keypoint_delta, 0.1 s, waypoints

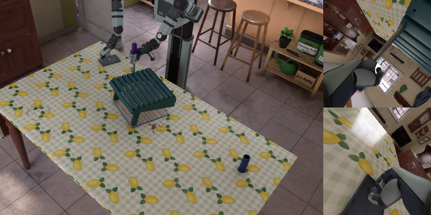R -322 1426 1983, 0 100 0, -90 0 -44, 3, tips 15 28 90, 15 51 92, 6 36 62, -8 34 55. L -96 1147 1609, -19 10 -98, 98 -7 -20, 0, tips 30 -53 87, 17 -30 59, 5 -29 58, -8 -27 54. Base. Camera 1449, 5 69 73, 100 -7 0

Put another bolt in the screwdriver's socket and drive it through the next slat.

R499499500t500500500i500500500m500500499r500500500 L500504500500500500500500500t500499499i502492489m499491492r499491490 B500500500
